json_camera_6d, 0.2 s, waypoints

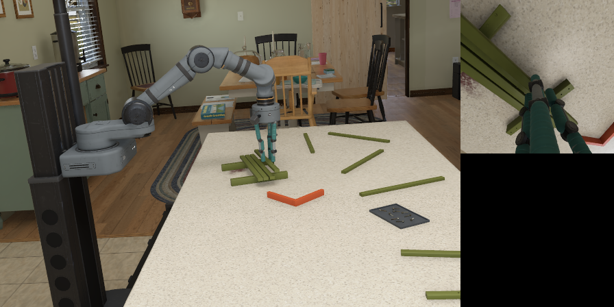R 143 14 2002, 8 97 25, 98 -12 16, 27. Base. Camera 631, -8 -96 -27
{"arm": {"position": [0.143, 0.014, 2.002], "rotation": [-0.186, -0.228, 0.956, 0.980, -0.120, 0.162], "gripper": 0.027}, "base": [0.000, 0.000, 0.000]}

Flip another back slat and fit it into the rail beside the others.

{"arm": {"position": [0.144, 0.023, 2.006], "rotation": [-0.184, -0.205, 0.961, 0.980, -0.116, 0.163], "gripper": 0.000}, "base": [0.000, 0.000, 0.000]}
